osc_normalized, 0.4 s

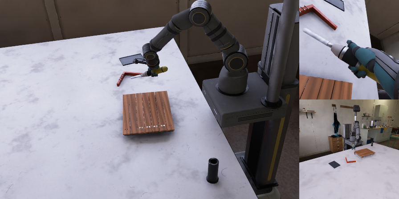R 398 -222 851, 13 17 -98, -53 -82 -21, 0, tips 57 80 66, 18 26 63, 4 23 52. Base. Camera 614 1220 1802, -10 -80 -59, -98 17 -6

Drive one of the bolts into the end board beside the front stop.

[0.052, -0.381, -0.172, -0.196, 0.053, 0.227, 1.00, 0.000, 0.000, 0.000, 0.000, 0.000, 0.000, 0.000, 0.000, 0.000, 0.000, 0.000, 0.000]
